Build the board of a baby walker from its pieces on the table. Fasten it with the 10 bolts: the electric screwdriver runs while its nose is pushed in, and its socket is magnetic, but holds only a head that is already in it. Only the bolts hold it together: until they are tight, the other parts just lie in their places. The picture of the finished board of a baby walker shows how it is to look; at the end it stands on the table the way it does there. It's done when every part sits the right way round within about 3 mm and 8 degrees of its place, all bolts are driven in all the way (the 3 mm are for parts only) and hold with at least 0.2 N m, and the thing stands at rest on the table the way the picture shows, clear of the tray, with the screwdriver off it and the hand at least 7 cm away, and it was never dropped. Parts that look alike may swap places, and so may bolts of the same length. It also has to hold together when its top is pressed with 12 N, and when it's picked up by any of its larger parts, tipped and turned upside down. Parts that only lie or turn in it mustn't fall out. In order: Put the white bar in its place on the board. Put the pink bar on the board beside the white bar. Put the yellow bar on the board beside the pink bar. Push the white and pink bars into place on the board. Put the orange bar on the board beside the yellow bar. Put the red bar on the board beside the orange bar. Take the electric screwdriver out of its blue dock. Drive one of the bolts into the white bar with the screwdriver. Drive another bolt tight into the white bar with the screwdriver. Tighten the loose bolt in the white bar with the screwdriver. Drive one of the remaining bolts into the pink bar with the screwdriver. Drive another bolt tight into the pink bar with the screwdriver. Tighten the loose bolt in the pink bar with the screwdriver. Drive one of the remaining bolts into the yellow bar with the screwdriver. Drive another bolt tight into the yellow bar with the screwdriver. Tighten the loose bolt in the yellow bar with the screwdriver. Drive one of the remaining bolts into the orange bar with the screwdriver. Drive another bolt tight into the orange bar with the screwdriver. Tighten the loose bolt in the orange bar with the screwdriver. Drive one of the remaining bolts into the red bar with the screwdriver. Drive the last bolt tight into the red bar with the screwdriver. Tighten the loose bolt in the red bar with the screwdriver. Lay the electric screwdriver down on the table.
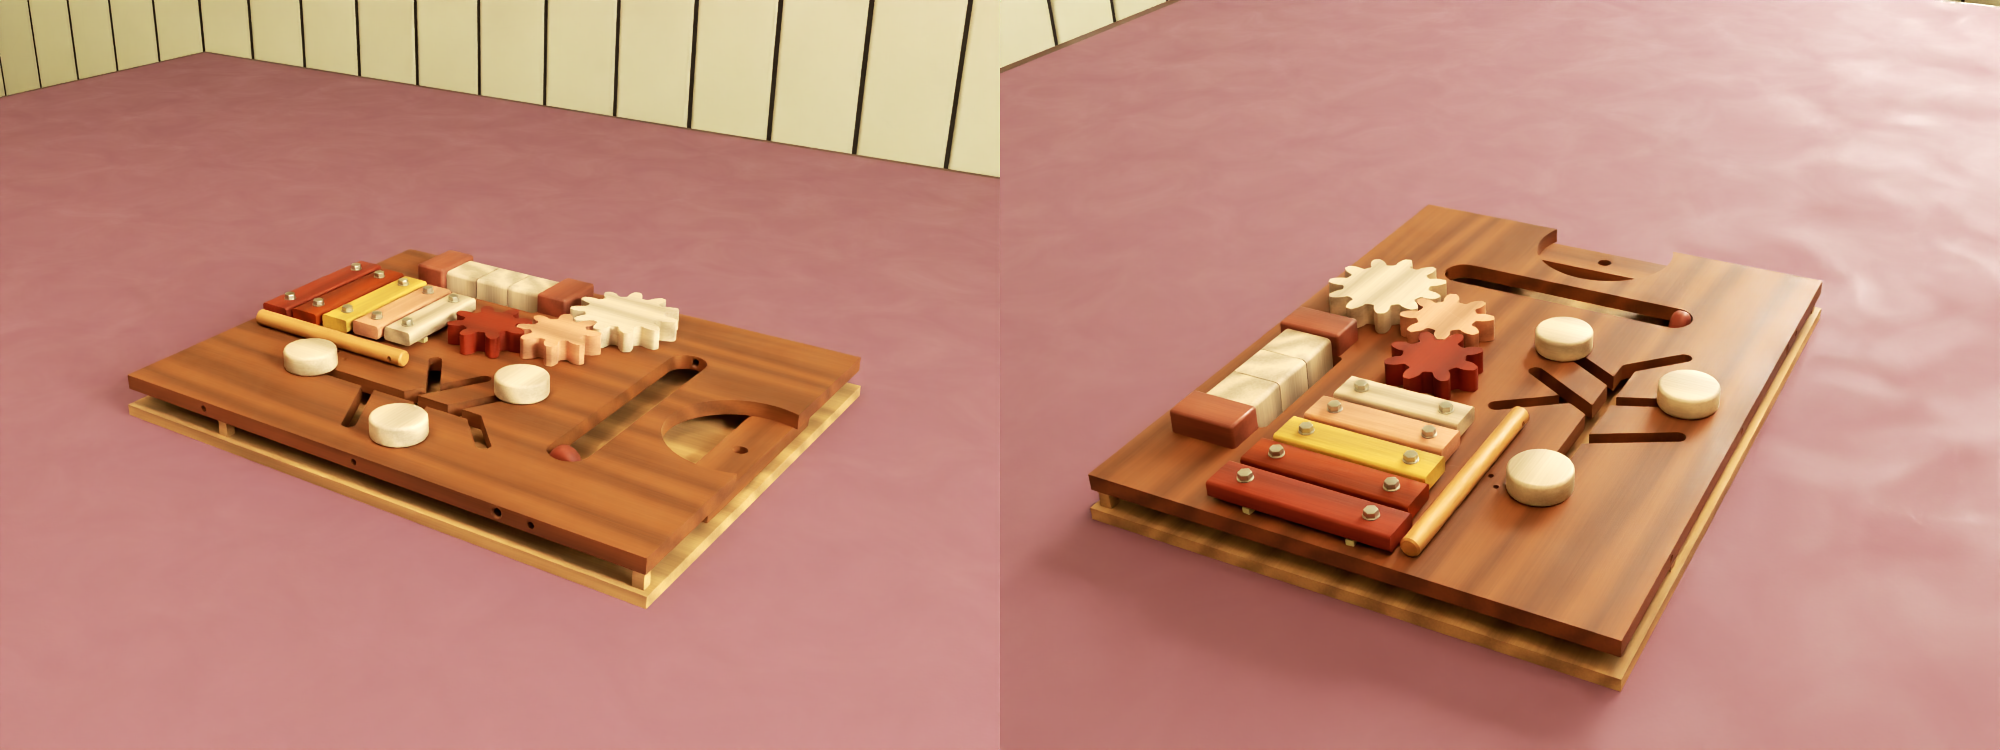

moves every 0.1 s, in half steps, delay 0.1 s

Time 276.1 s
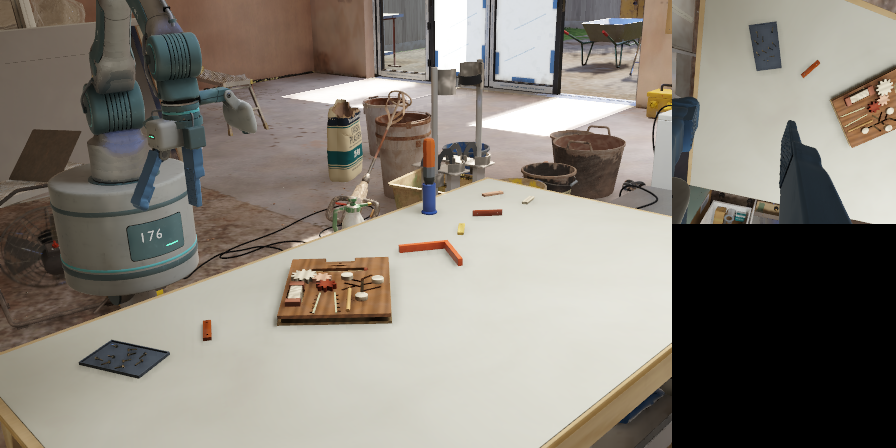C519 R433590558500600500575500566090e393483634

R500498503
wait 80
E500491
E499473
E499456
E499454
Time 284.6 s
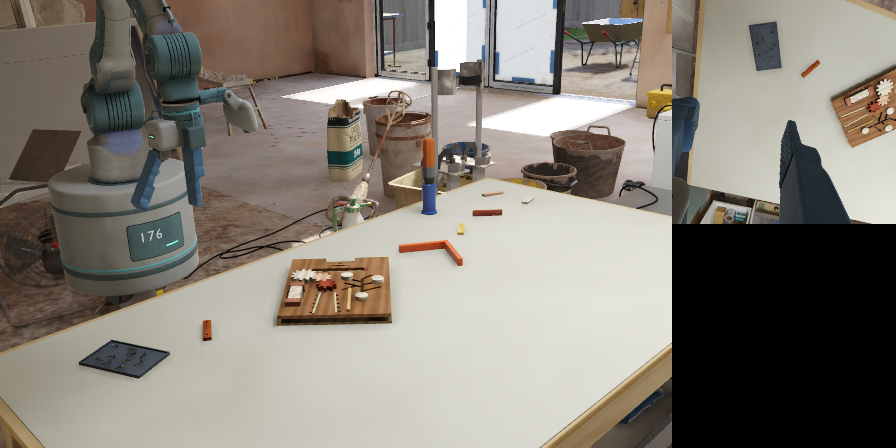C519 R433590558500600500575500566090e393483634

hold
hold
hold
hold
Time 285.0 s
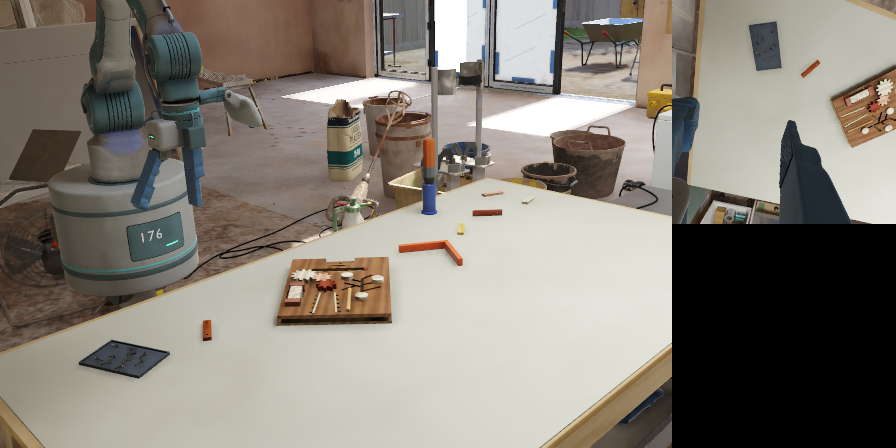C519 R433590558500600500575500566090e393483634

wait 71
R500500503
R500508503e503514497
R499520504e503526497
R497530503e503536497
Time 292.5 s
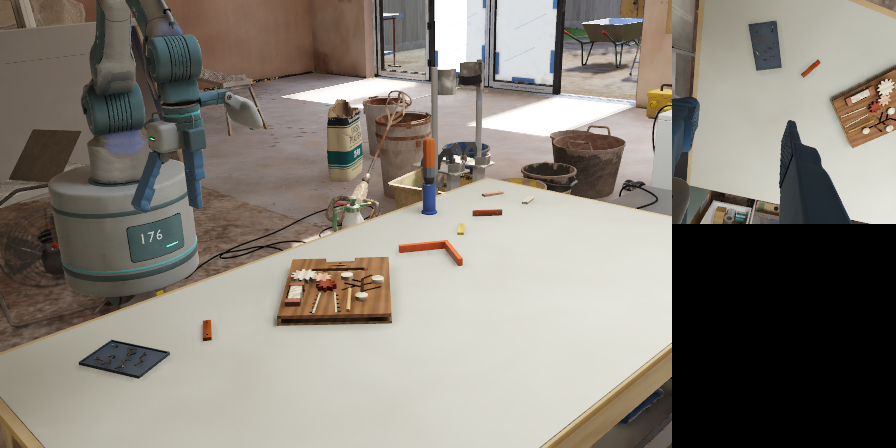C519 R433591558500600500575500566090e393484634

R499536501e503544497
R500544503e503552497
R500552503e503560497
R500558503e501568499
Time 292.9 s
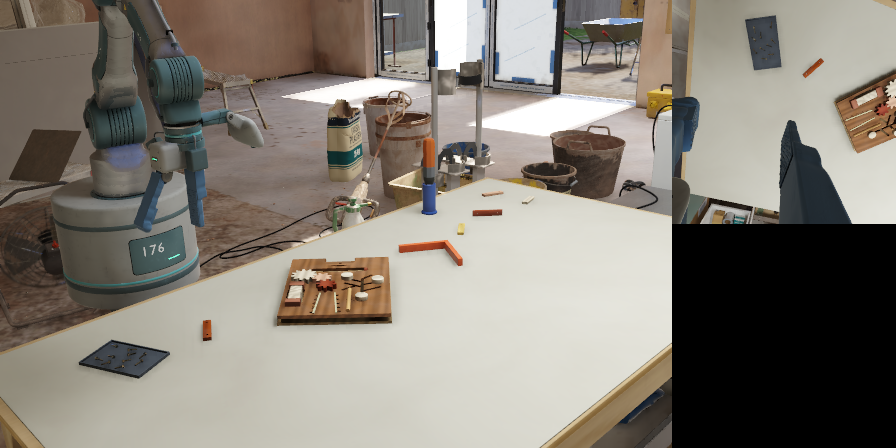C519 R432601558500600500575500566090e393492634

R500564503e500576500
R500568503e500586503
R499570504e498596506
R497572503e495604512
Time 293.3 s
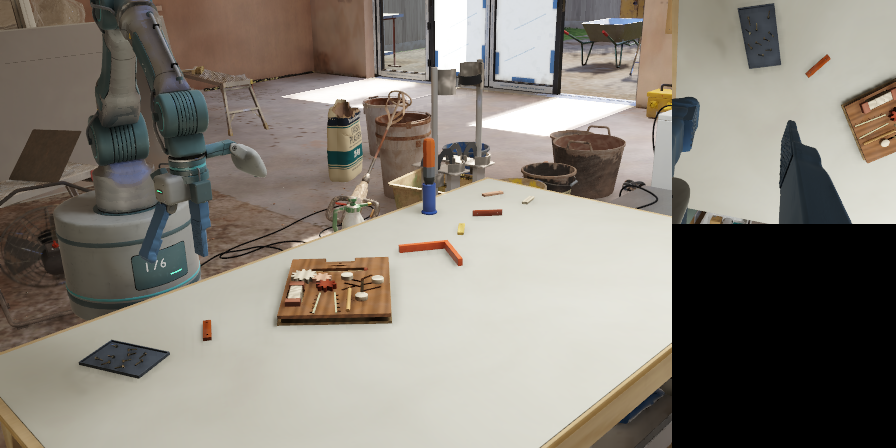C519 R433617558500600501575499566090e394507632

R497572503e492614515
R500572503e491620519
R500568503e489626525
R500564503e485630529
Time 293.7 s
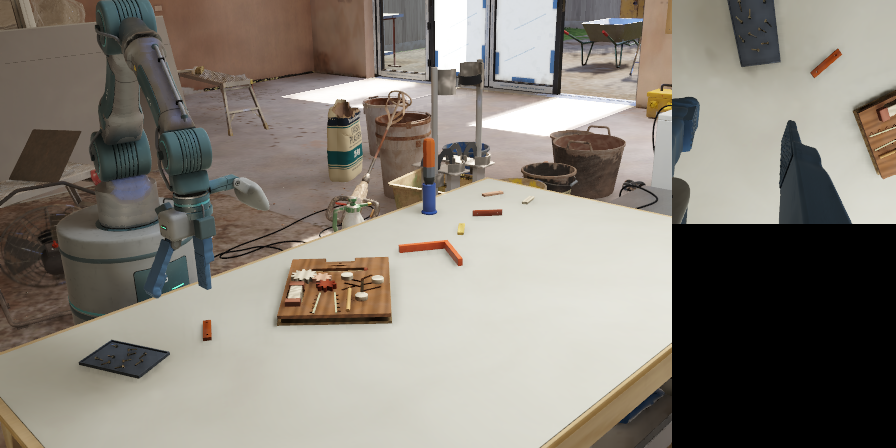C519 R433634558500600501575499566090e395519629

R500558503e484630534
R499552504e481630537
R499544504e480626538
R497536503e480620538
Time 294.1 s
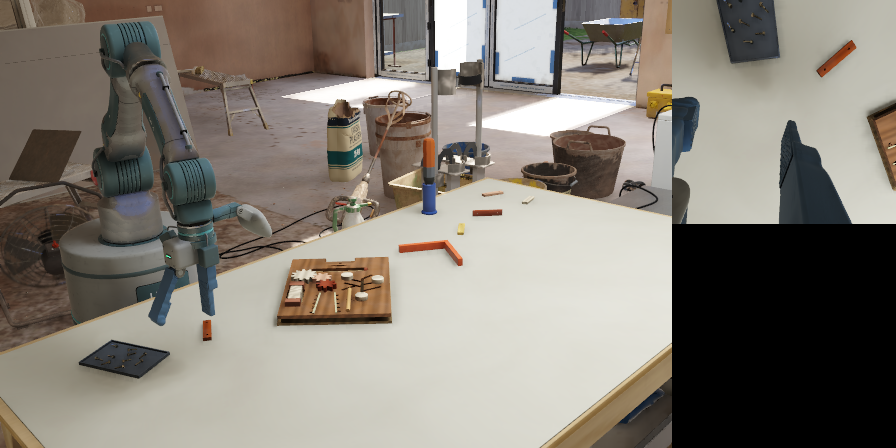C519 R433646558500600501575499566090e395529629

R499528501e480612538
R500518503e481600537
R500508503e482584535
Re485568532
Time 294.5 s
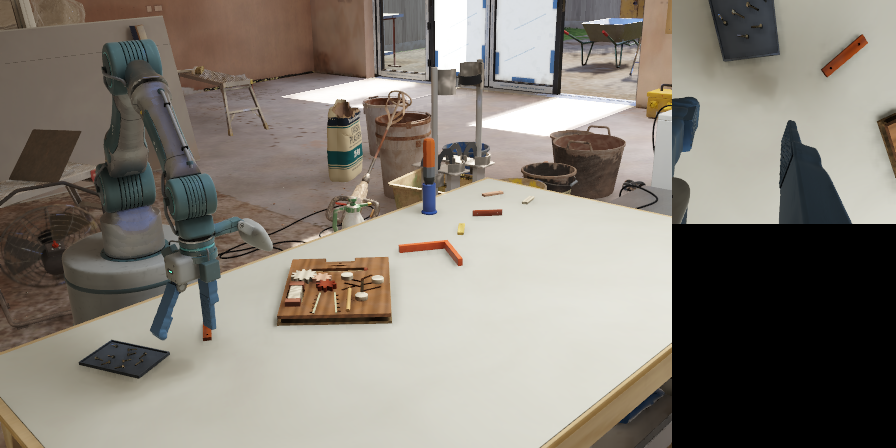C519 R433651558500600501575499566090e394538631

Re487556523
Re491542516
hold
hold
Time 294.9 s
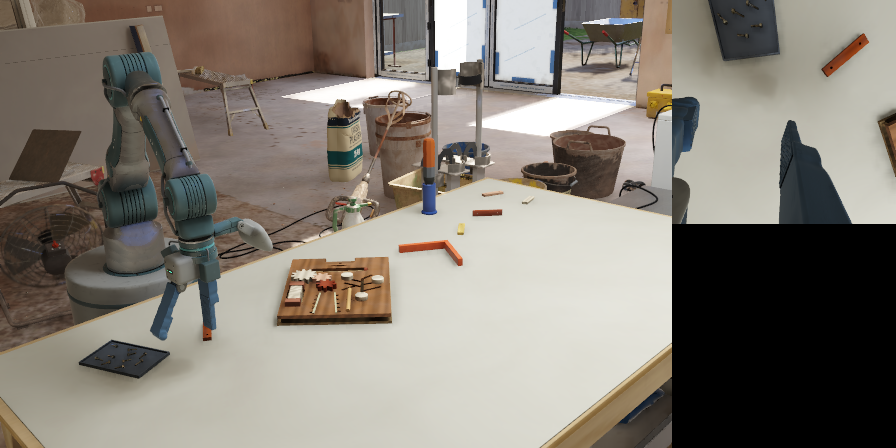C519 R432651558500600500575499566090e393544634

hold
E499508
E495531
E490564
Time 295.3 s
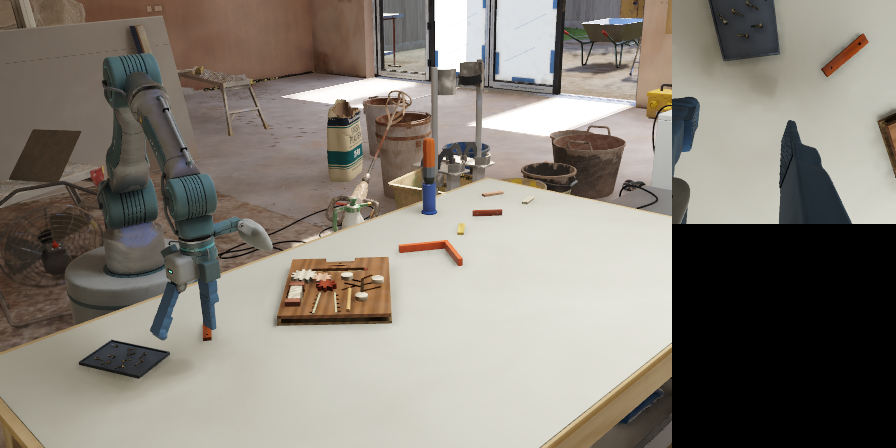C519 R432650558500600500575500566090e393543634

E486595
E483614
E483615
E485598
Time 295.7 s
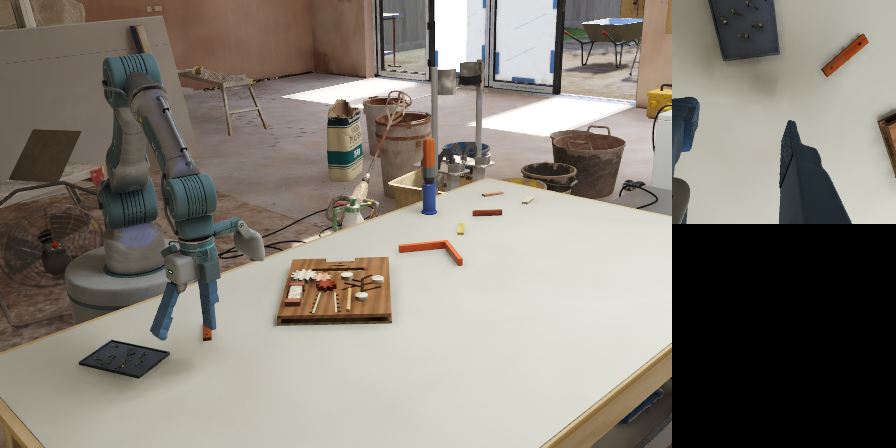C519 R432651558500600500575500566090e393543634

E490565
hold
hold
hold
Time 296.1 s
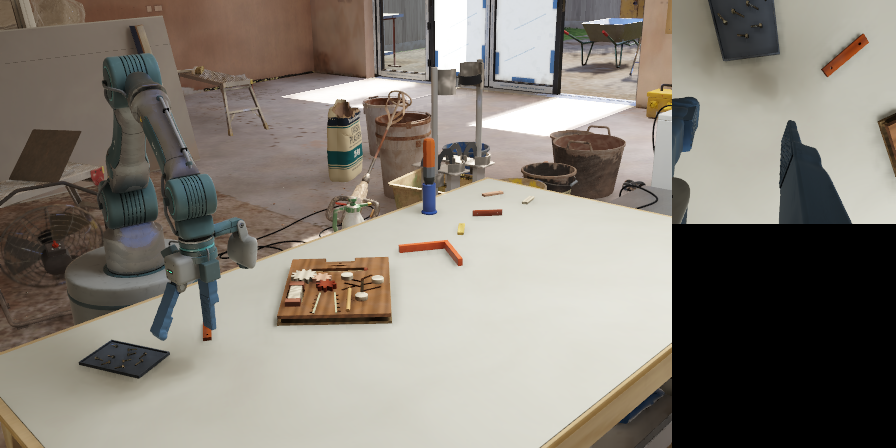C519 R432651558500600500575500566090e393543634

hold
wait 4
B500501500
B500506500
B500513500
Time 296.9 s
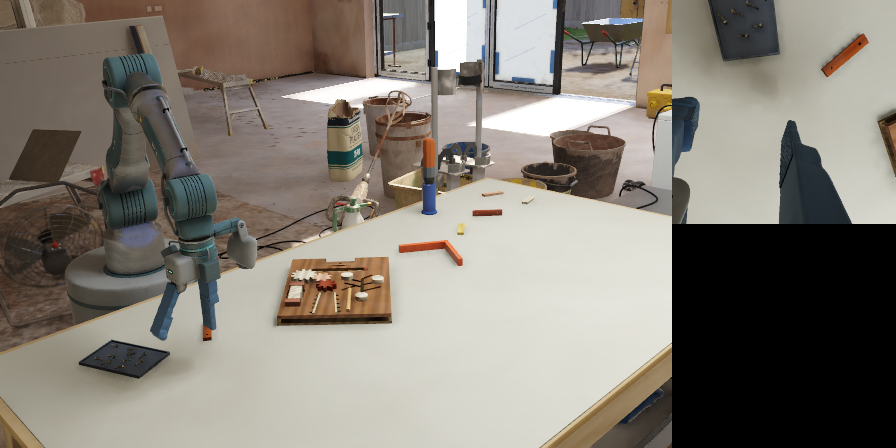C519 R433651558500600500575499566090e393543634

B500522500
B500531500
B500539500
B500545500
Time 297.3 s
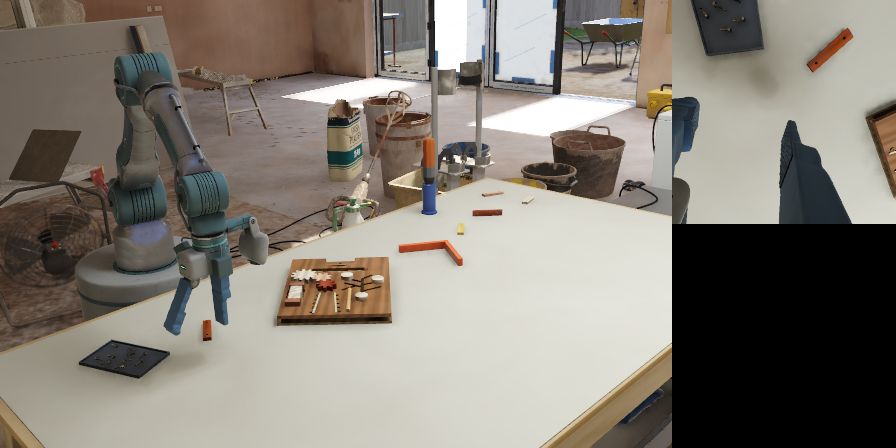C519 R441651565500600500575499566090e403543642

B500552500
B500558499
B500563499
B500566500
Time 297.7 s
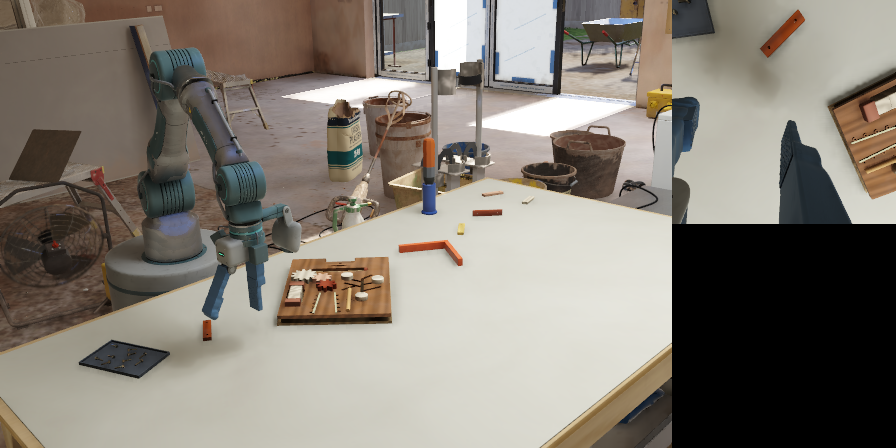C519 R455651578500600500575499566090e416543654

B500569500
B500571500
B500572500
B500572500
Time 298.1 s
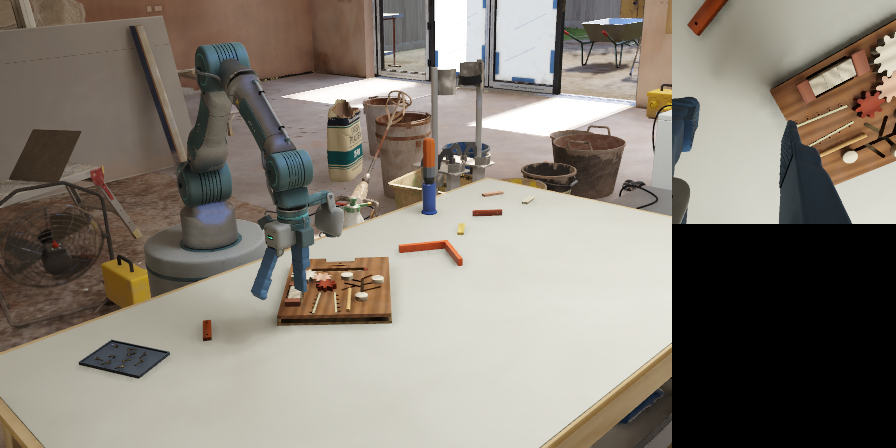C519 R480651600500600500575499566090e443543678

B500570499
B500567499
B500564500
B500559500
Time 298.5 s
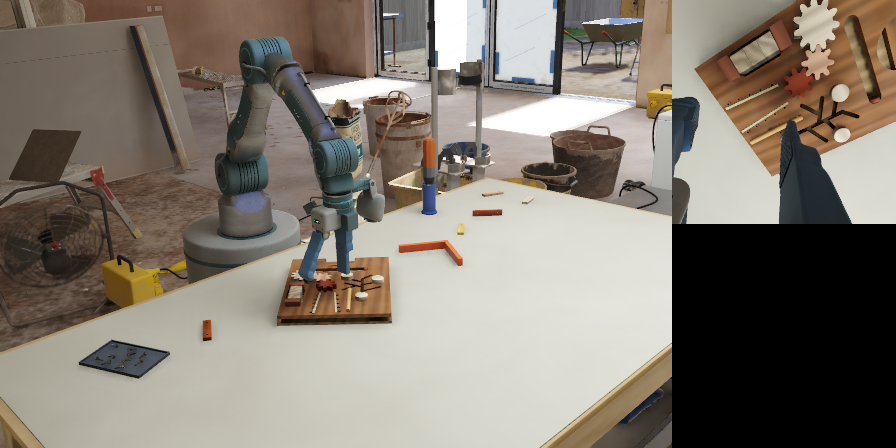C519 R502651620500600500575500566090e465543698

B500554500
B500547500
B500540500
B500533500
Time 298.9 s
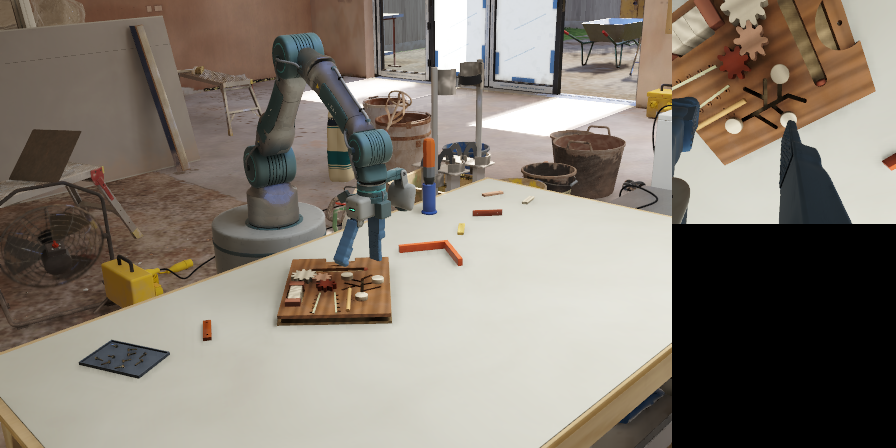C519 R519651635500600500575500566090e481543711

B500525500
B500516500
B500507500
hold
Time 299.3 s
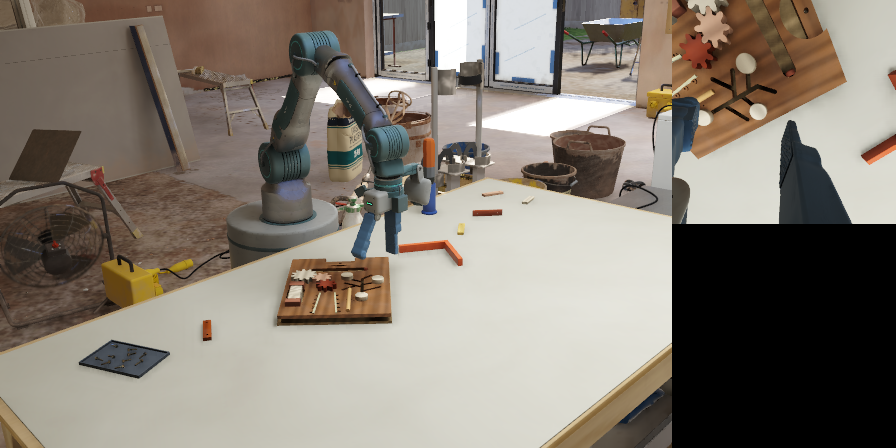C519 R526651641500600500575500566090e486543716

hold
hold
hold
hold
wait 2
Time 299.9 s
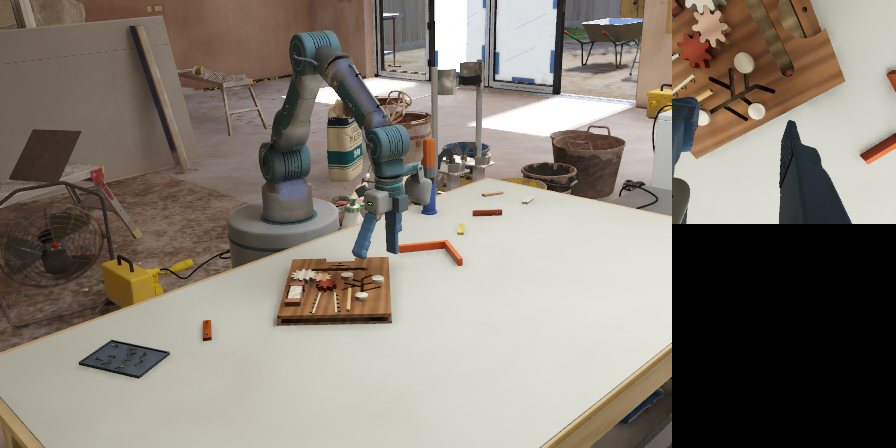C519 R526651641500600500575500566090e486543716

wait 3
R500496503500500500462
R505486510500502500500
R514474518498504499500
R531476538500510497500
R549488560500516497500
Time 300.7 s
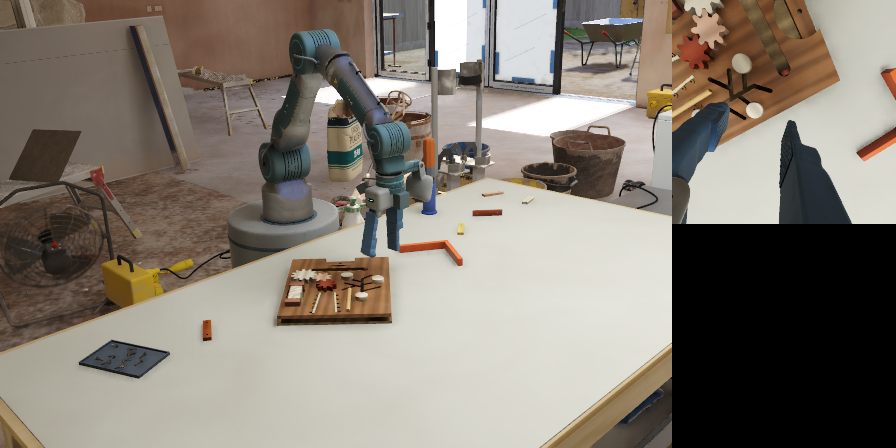C519 R528647643501600500577499564053e486541720

R562496576501518496500
R567496581501518496500
R567496582501520496500
R569496581500520493500
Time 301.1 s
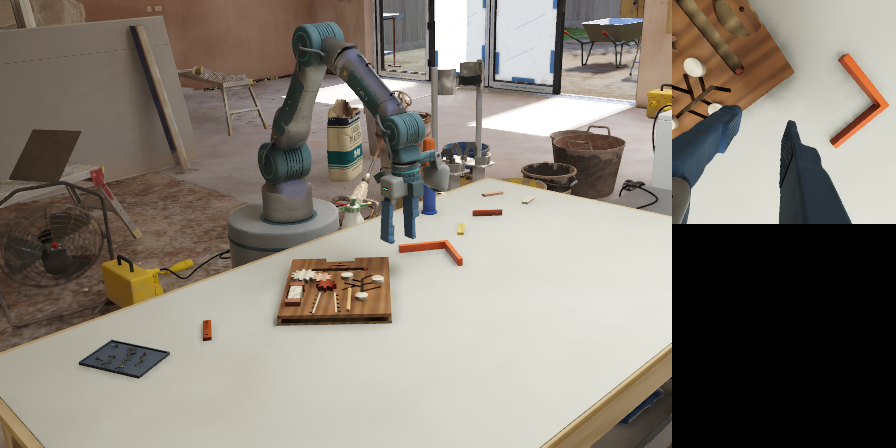C519 R541647659503600500585497553052e490538728

R568498580500520493500
R569498583501520494500
R569498581503520495500
R567496581502520495500
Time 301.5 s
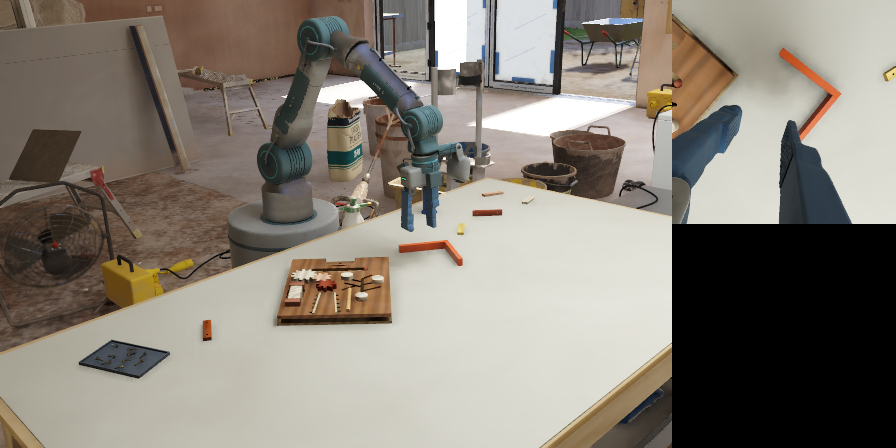C519 R554647674507600499591494541052e492536735

R567496579500520494500
R568498582500520494500
R568500582502520494500
R569500581502520494500
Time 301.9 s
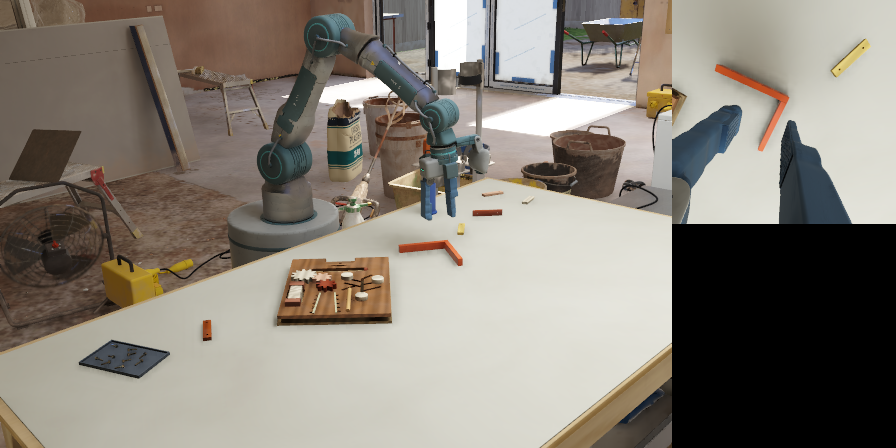C519 R571647693510599498596491525052e498535743

R568498579502520492500
R566498580501520492500
R567496581501520494500
R568496582501518494500
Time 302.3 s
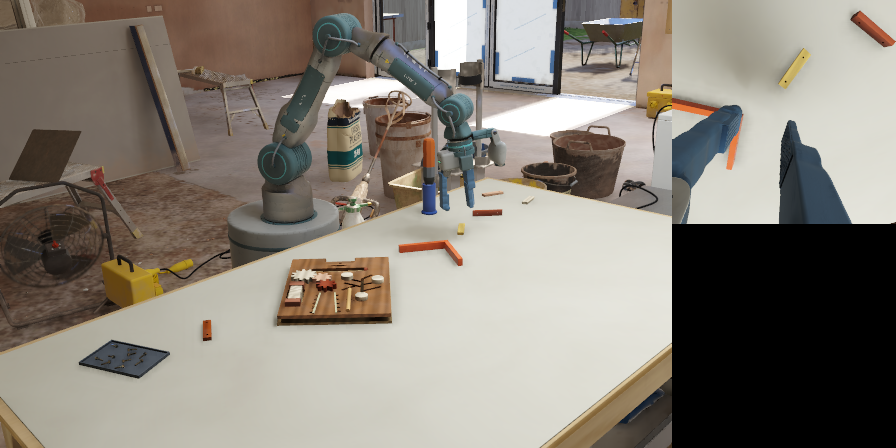C519 R586647711514599496599487510052e503536750

R567494581500518494500
R565496578500520494500
R568494578502520492500
R567494579502520492500
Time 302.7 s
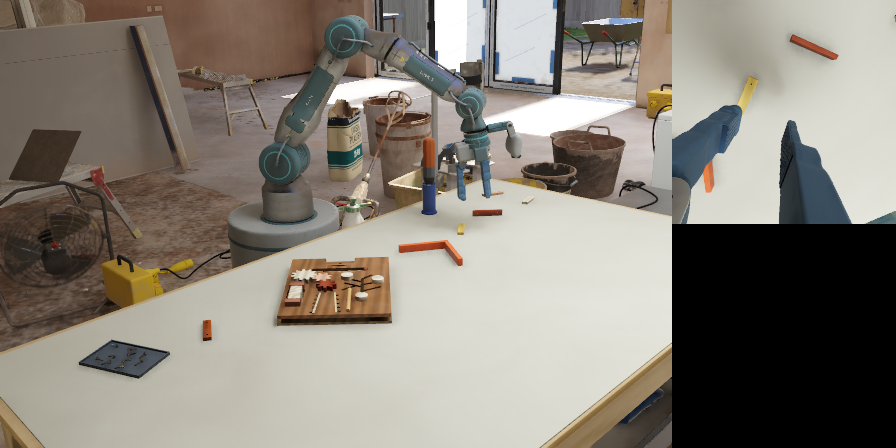C519 R601647728516599494599484495052e510539756

R567494579502520494500
R566494581501520494500
R568494580501520494500
R567494580501520494500
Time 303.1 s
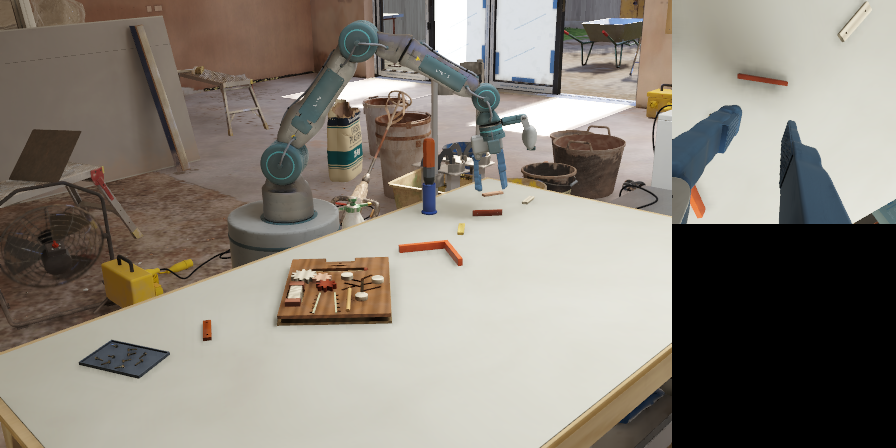C519 R616646745519598492596480480052e519544763

R566496579501520494500
R566498579500520494500
R567502581500518494500
R566508580500518494500
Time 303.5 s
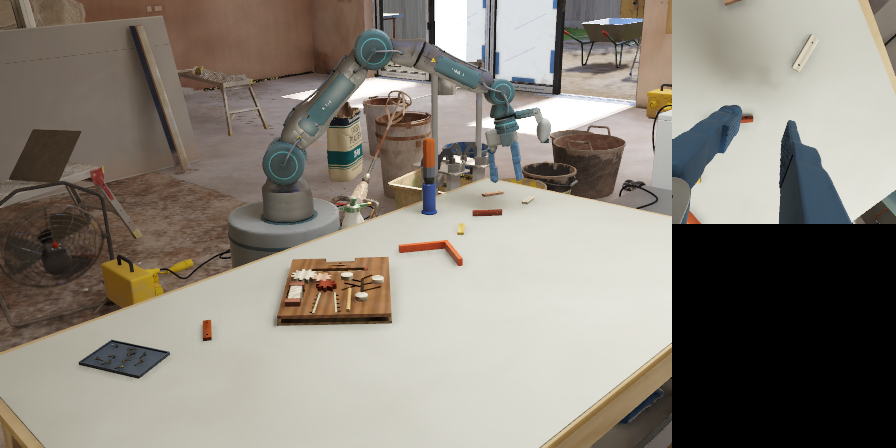C519 R629646760520597489592477467052e526549769

R564516577501520493500
R562524575501520493500
R554536567501518493500
R545548557499518494500
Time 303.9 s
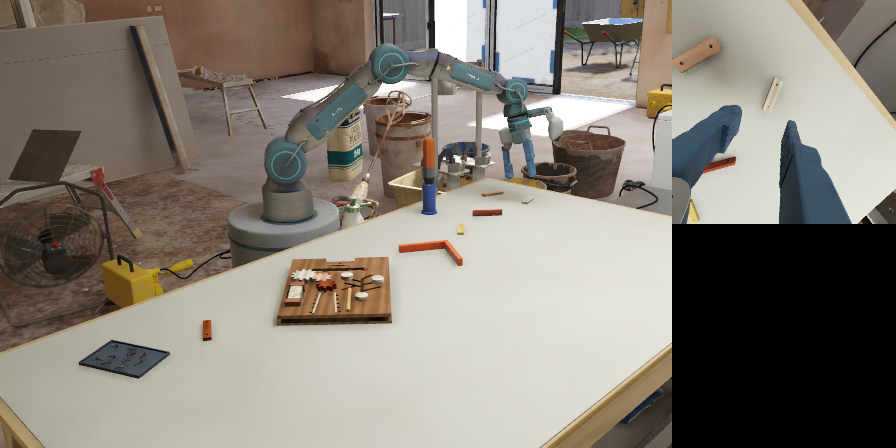C519 R645651779522596486584474452052e540565780

R530552538500516496500
R516548521501512494500
R503528505
R498508501
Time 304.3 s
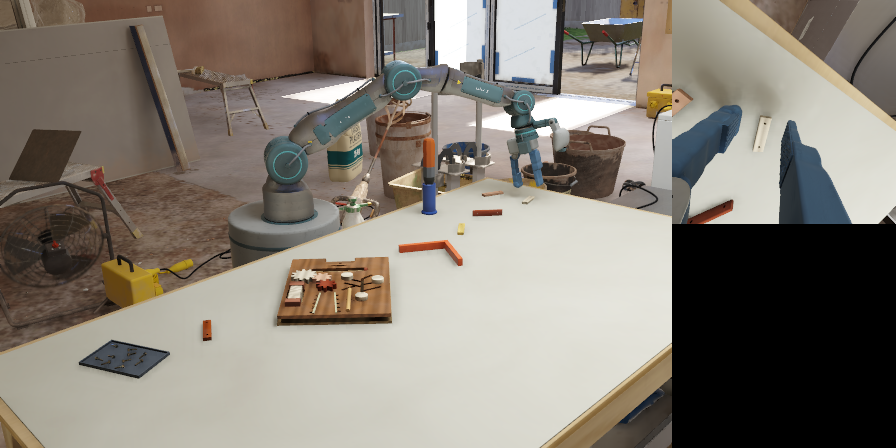C519 R651661786523596483578472444052e545573783

hold
R497496500500500500500
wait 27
R497498500500500500472
R489500491500498500500
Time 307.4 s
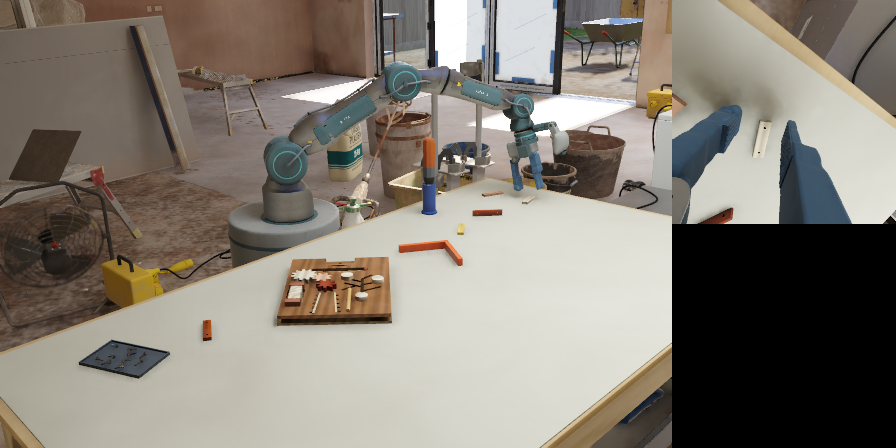C519 R651662786523596483577471443052e545574783

R479504481
R474510474500496500500
R474522477500494500500
R480528485
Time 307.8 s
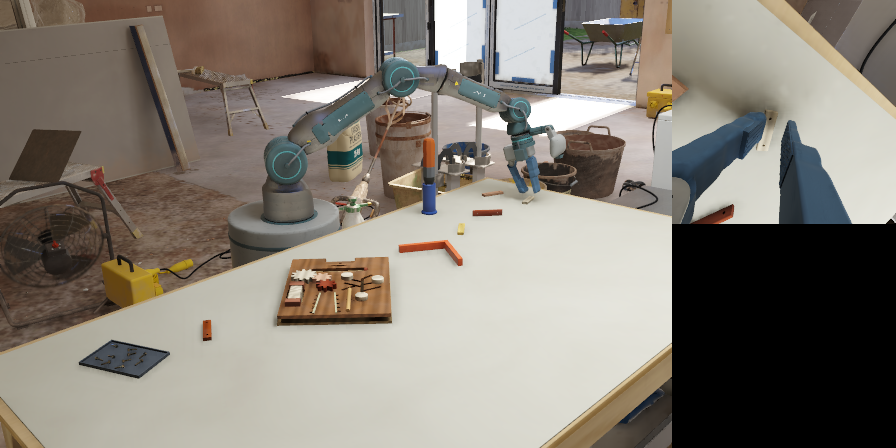C519 R646666781524596484579471446024e543569781

R485526493
R492518498
R494508502500500500495
R496504501
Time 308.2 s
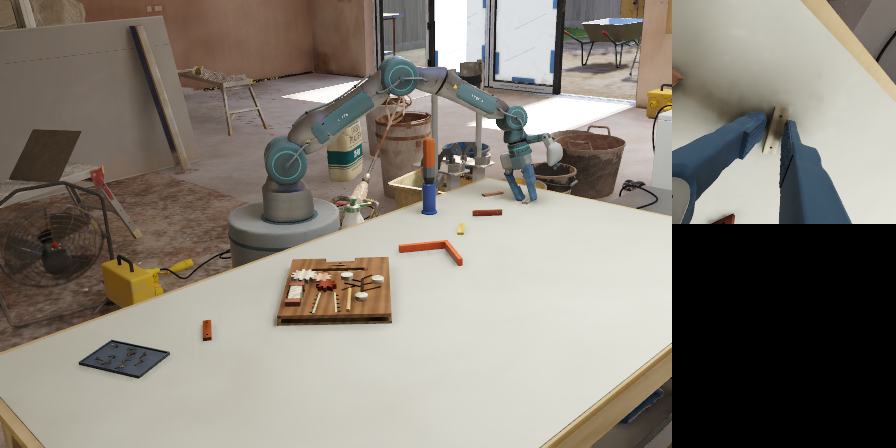C519 R645670781524596484579471446018e543569781

R497504499
R497504499
R497506499
hold
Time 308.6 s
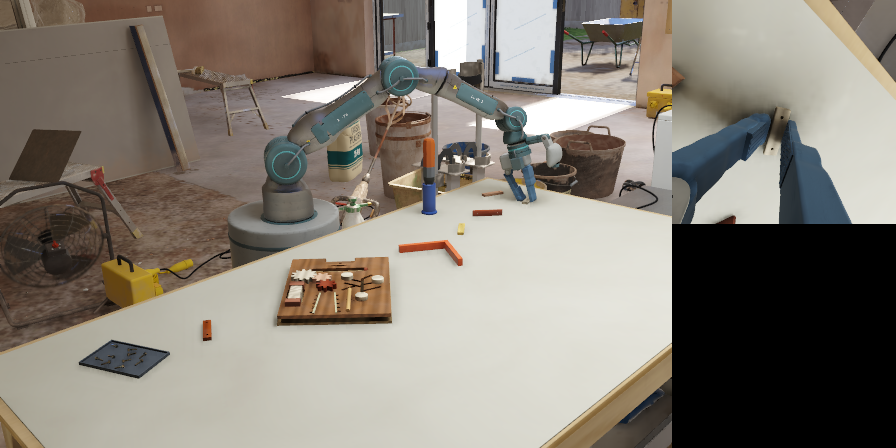C519 R644670781524596484579472446018e543569781

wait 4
R499508498
R499512498
R499514498
hold
R499512498499500498495
hold
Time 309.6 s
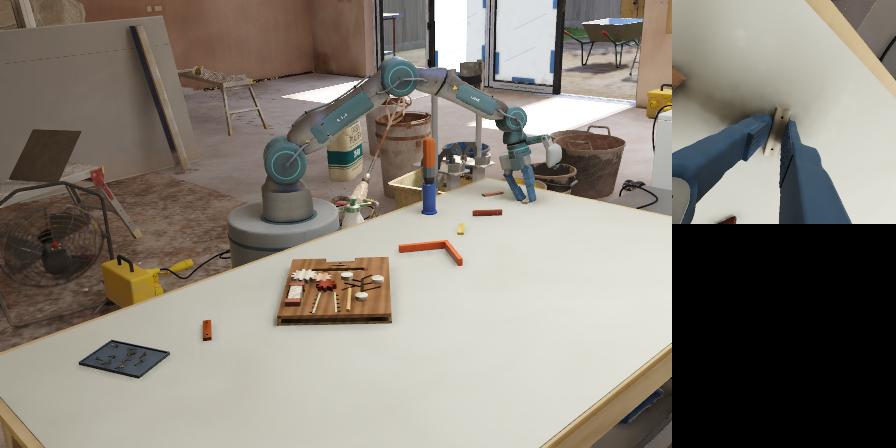C519 R644671781523596485579472446018e543570781

hold
R501512497
hold
R501512497499500498496
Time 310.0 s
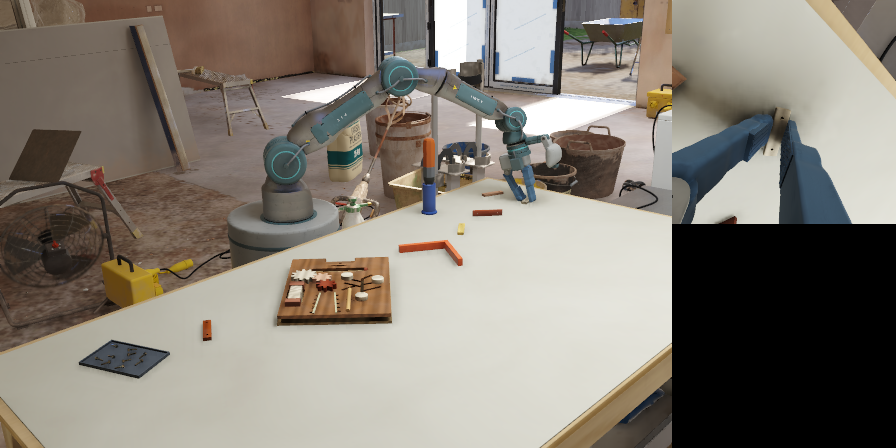C519 R644671781524596484579472446016e543570781

hold
R501512497500500500500
hold
hold
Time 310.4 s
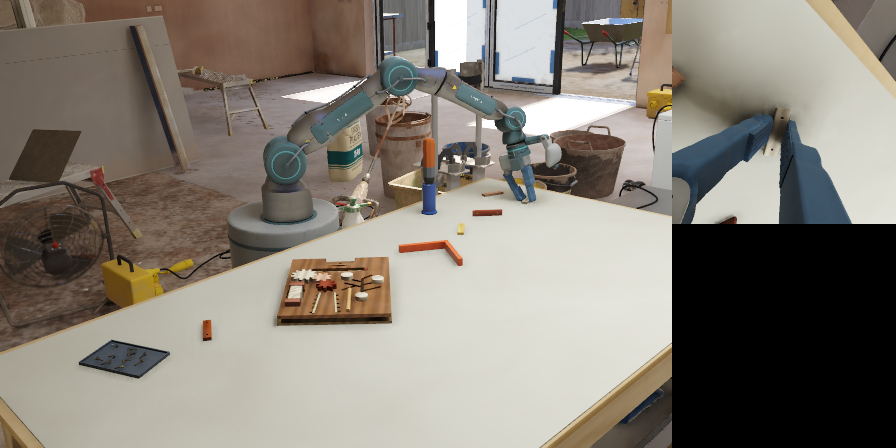C519 R644671781524596484579471446016e543570781

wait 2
R501508497
R501500497
R498480497
R493458493499504498500
R474436476500508500500
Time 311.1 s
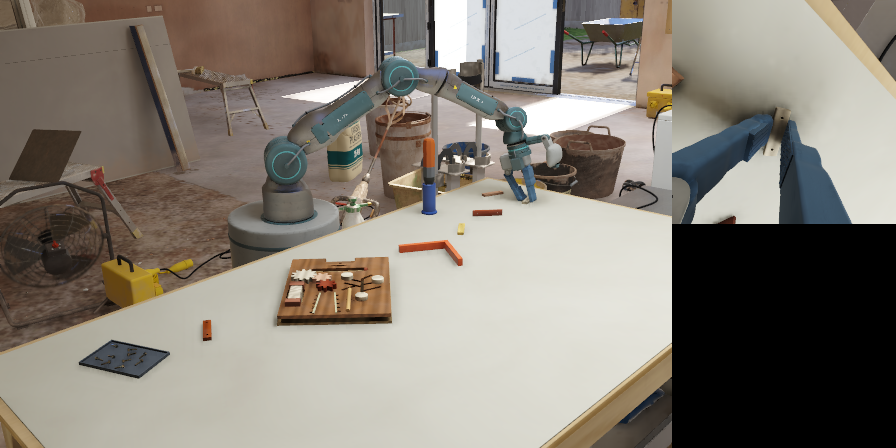C519 R644669780524596484579471446016e542567780

R456432458500510500500
R440444437500512500500
R432460426500514500500
R427476420500514500500
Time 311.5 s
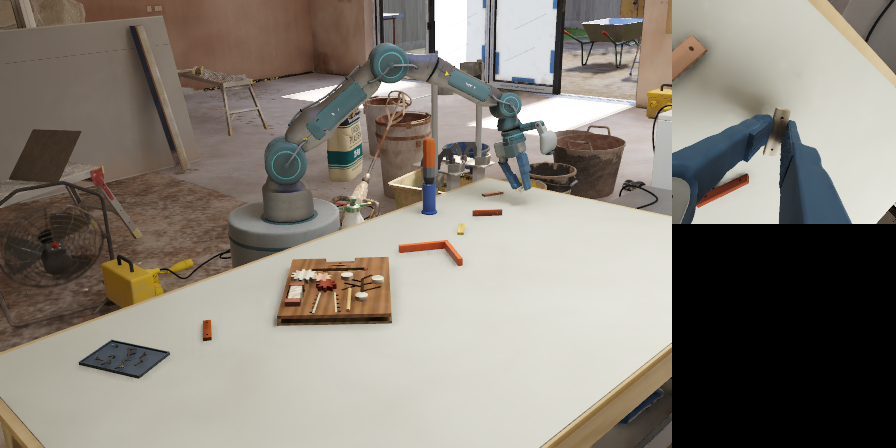C519 R635657770523596482574471440016e531554775

R424484421498514501500
R422490420498514501500
R423494422500514503500
R423496421500514503500
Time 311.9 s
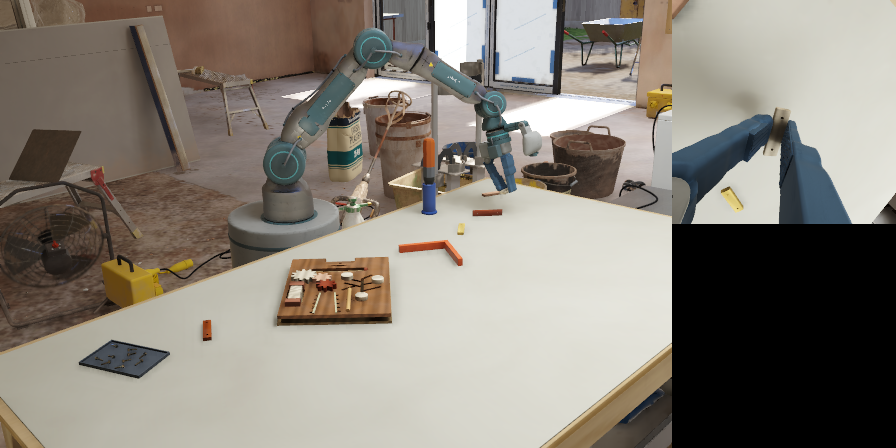C519 R619654753521596480568471432016e521545767

R424496420499514501500
R425496419499514501500
R424498420499514501500
R424498420500514500500
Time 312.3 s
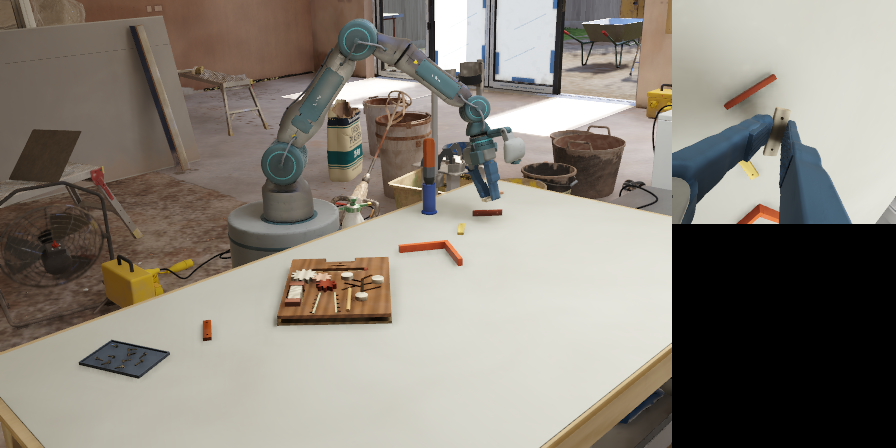C519 R605654738519596478562471427016e514540763

R423498423500514500500
R424496422499514502500
R424498421499514502500
R423498418499514502500
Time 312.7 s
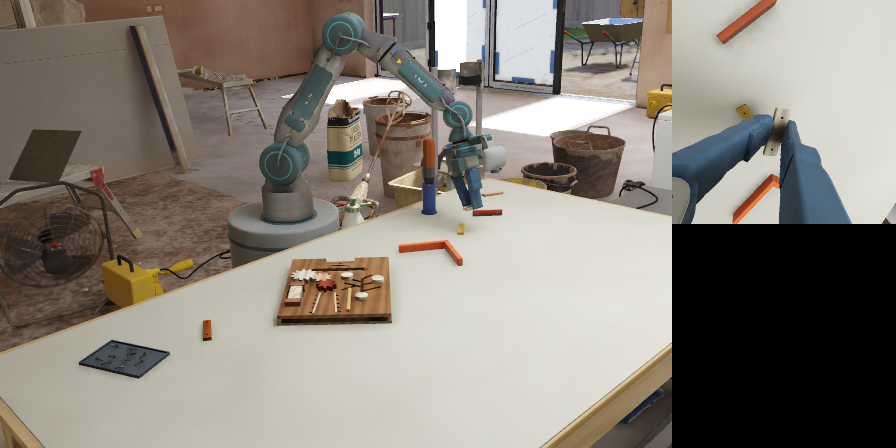C519 R587654718516596477553471420016e503535755

R422498419497514501500
R422496420497514501500
R425498422499514502500
R427498420500514500500
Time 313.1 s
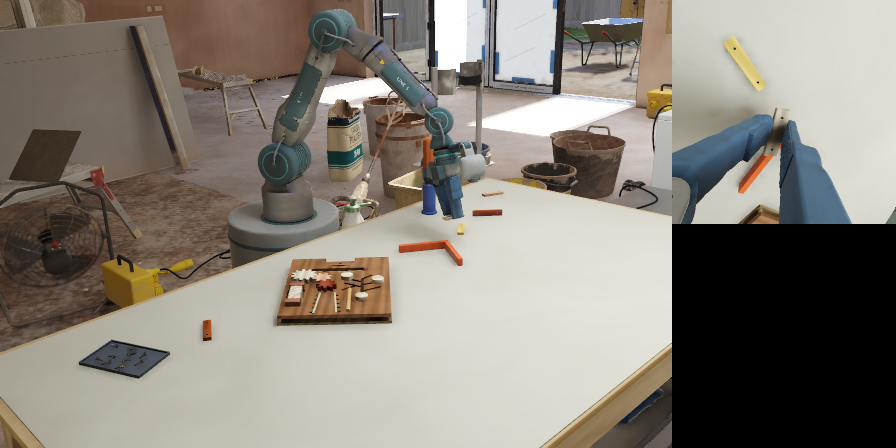C519 R571654701514596475544471415016e495532750

R426498420500514500500
R423496419497514501500
R424498420497514501500
R424498421497514501500
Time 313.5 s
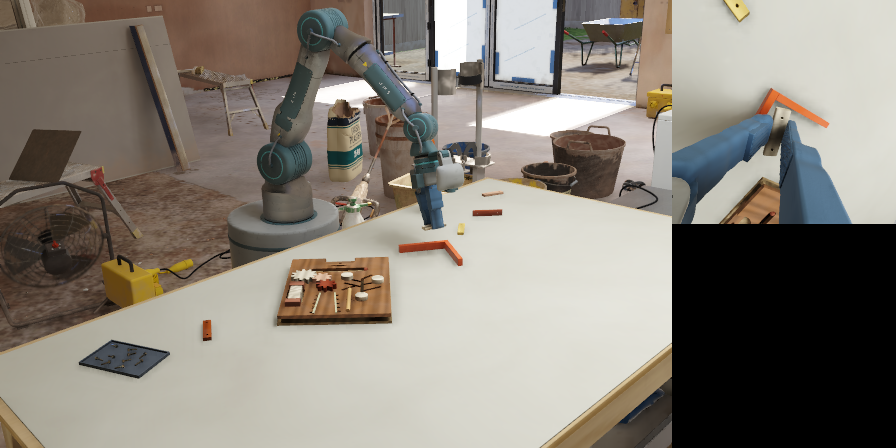C519 R555654684511596474535471411016e489531745

R424498419499514502500
R423496419499514502500
R424496418497514501500
R424496419498514501500
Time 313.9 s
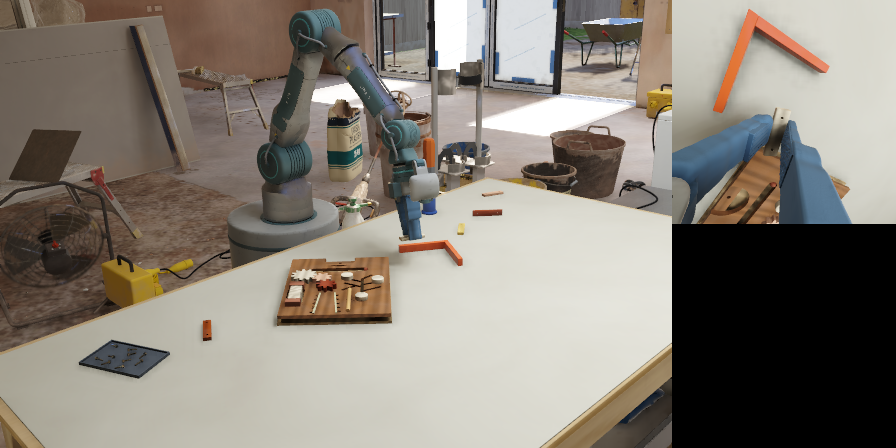C519 R541655669509596473527472408016e486532740

R425496419498514501500
R425496420498514501500
R425496420498514502500
R424496420500514500500
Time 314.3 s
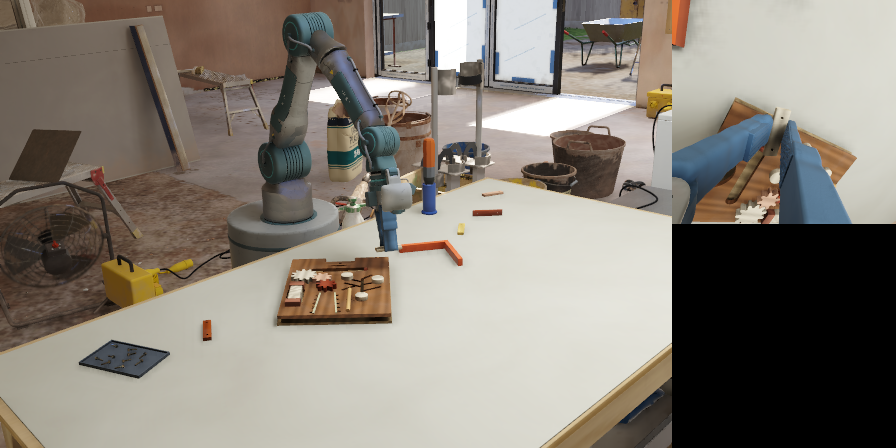C519 R524654651506596472518471406016e481533733

R424498421500514500500
R424498421498514502500
R426500421498514502500
R426498421498514502500
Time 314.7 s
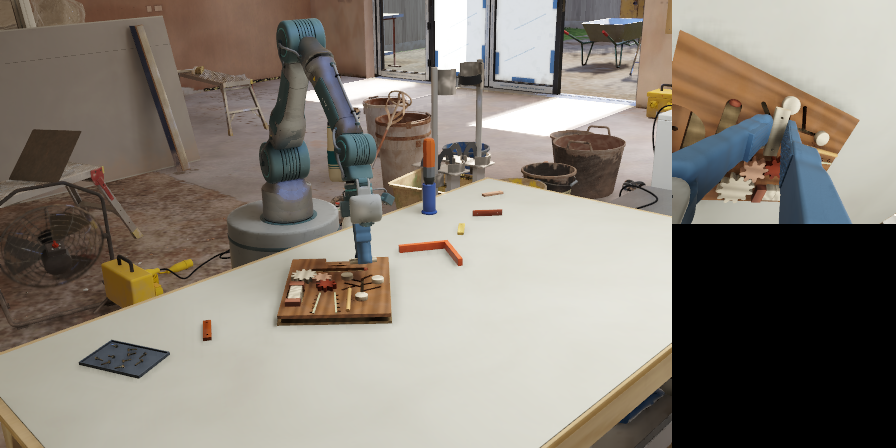C519 R506654632503596472507472404016e476538721

R427498421498514502500
R431502426498514502500
R437510431498512500500
R457522453498508500500
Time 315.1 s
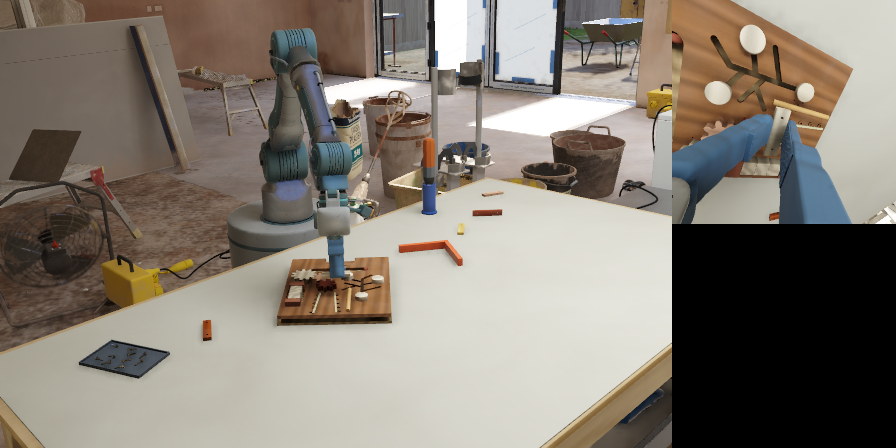C519 R493655617500596472498472404016e473542713

R477530477498506502500
R492520494498504502500
hold
R500496502
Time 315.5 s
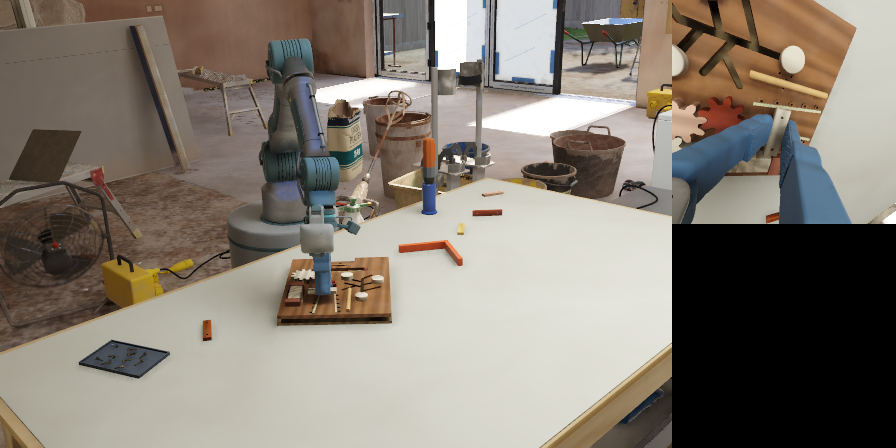C519 R486661610498596471494471404016e471546707

hold
hold
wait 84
R502500502504500500500
R506508500510500499500
